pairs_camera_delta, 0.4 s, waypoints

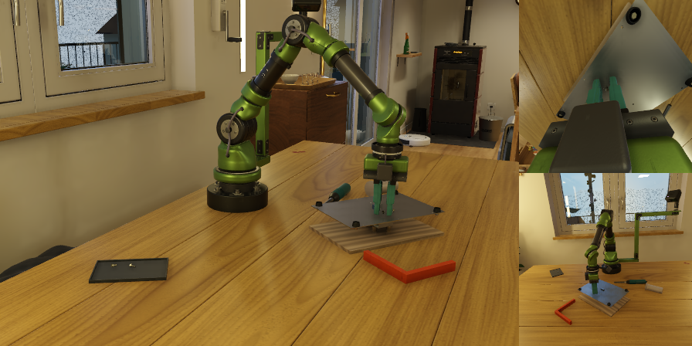R 285 82 1284, 0 97 25, -96 -7 28, 17. Camera 1244, 1 -97 -26

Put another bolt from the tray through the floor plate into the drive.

position x=-3 y=-17 z=-13 rotation rx=-1.0 ry=-1.1 rz=+0.3 grip=+11
